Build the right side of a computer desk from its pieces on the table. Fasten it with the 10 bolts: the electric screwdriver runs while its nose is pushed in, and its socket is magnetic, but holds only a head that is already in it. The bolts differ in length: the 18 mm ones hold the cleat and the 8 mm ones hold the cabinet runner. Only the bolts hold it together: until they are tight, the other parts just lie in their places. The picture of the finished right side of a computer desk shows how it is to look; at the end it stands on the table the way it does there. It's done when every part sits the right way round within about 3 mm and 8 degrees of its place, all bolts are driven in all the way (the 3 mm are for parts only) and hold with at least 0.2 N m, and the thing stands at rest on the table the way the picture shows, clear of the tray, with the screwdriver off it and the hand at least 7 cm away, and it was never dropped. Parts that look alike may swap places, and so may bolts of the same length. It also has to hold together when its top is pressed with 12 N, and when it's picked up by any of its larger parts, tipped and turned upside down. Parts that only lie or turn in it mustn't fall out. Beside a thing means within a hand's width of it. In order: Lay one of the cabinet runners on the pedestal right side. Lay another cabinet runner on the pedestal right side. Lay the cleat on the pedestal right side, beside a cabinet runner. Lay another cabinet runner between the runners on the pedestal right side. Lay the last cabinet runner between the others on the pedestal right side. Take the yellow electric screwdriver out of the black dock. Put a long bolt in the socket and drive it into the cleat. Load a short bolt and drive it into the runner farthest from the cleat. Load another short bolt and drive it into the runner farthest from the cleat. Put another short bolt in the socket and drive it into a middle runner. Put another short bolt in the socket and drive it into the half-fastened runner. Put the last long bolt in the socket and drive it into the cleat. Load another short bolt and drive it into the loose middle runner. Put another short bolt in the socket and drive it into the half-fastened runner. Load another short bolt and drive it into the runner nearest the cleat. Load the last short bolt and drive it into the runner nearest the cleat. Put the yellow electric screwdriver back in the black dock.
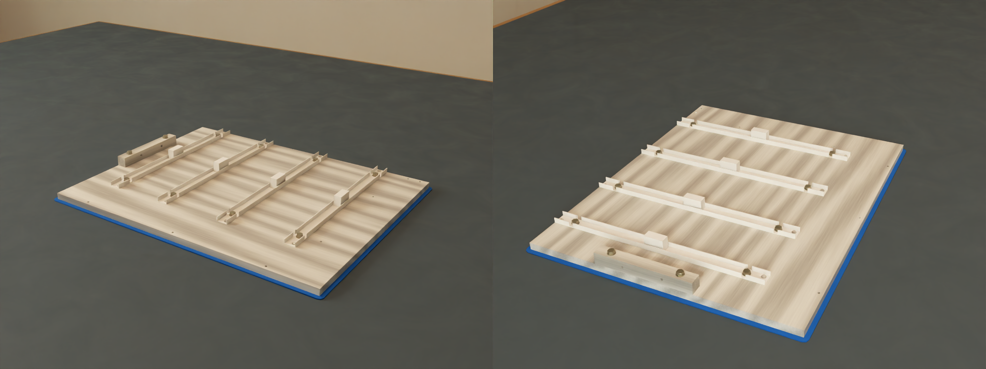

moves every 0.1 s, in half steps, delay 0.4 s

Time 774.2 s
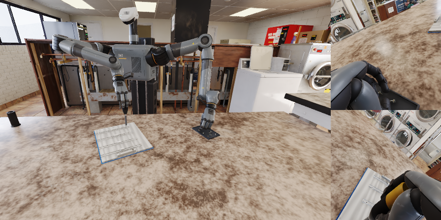C522 R441577465503600498534497406027t517527623i526570624m506570624r486542556e348497497 L558613460471596501510502600001t517466607i525441609m506456575r487460566e563490522

Ri500484496m499483493
Ri500484495m499483493
Ri500484495m499483493
Ri500484495m499483493
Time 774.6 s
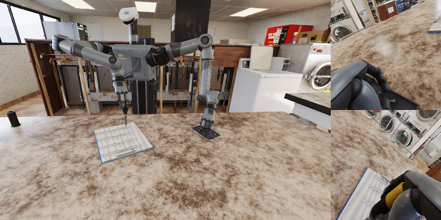C522 R441577465503600498534497406027t517527623i526570624m506570624r486542556e348497497 L558613460471596501510502600001t517466607i525441609m506456575r487460566e563490522

Ri500484496m499483493
Ri500484496m499483493
Ri500484496m499483493
Ri500484496m499483493
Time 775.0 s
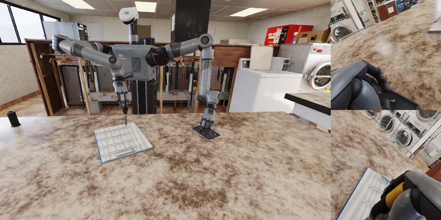C522 R441577465503600498534497406027t517527623i526570624m506570624r486542556e348497497 L558613460471596501510502600001t517466607i525441609m506456575r487460566e563490522

Ri500484495m499483493
Ri500484495m499483493
Ri500484495m499483493
Ri500484496m499483493
